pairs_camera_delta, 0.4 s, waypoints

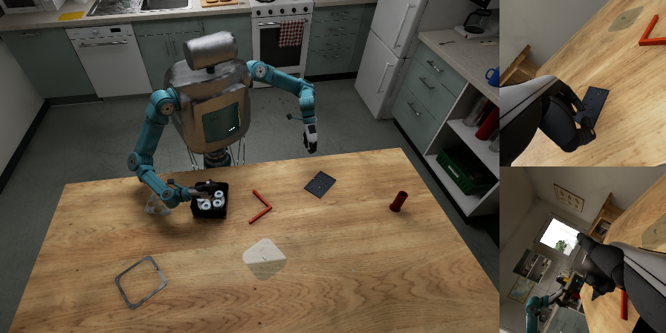R -132 43 1200, 65 -72 23, 74 54 -40, 0, tips 67 95 79, 21 30 69, 5 31 60. L 285 -80 1406, 2 67 74, -29 -71 64, 6, tips 18 -32 107, 18 -62 108, 7 -44 74. Base. Camera 1902, -3 -67 -75

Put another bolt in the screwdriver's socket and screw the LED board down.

R: position x=+0 y=+3 z=+3 rotation rx=+0.7 ry=+0.3 rz=-0.2 thumb thumb_x=-2 thumb_y=+1 thumb_z=+1 index index_x=+0 index_y=+1 index_z=-4 middle middle_x=+0 middle_y=+3 middle_z=-2 | L: position x=+0 y=+0 z=+0 rotation rx=+0.1 ry=+0.0 rz=+0.0 grip=-1 thumb thumb_x=+0 thumb_y=+0 thumb_z=+0 index index_x=+0 index_y=+0 index_z=+0 middle middle_x=+0 middle_y=+0 middle_z=+0 | base forward=+0 left=+0 turn_left=+0.0
